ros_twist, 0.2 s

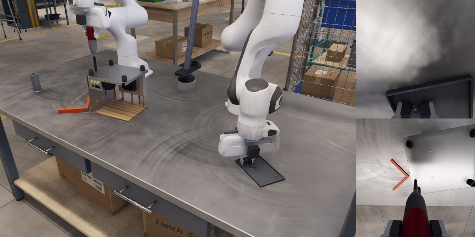R 444 -169 1111, 0 -1 -100, 0 100 -1, 34. L 435 547 775, 0 0 -100, -70 71 0, 12. Camera 1266 853 1408, -71 -51 -48, -58 81 0

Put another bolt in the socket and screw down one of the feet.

right_twist: {linear: {x: -0.003, y: 0.000, z: -0.016}, angular: {x: 0.00, y: 0.00, z: 0.00}}
right_gripper: {position: 0.000}
left_twist: {linear: {x: 0.000, y: 0.000, z: 0.000}, angular: {x: 0.00, y: 0.00, z: 0.00}}
left_gripper: {position: 0.000}
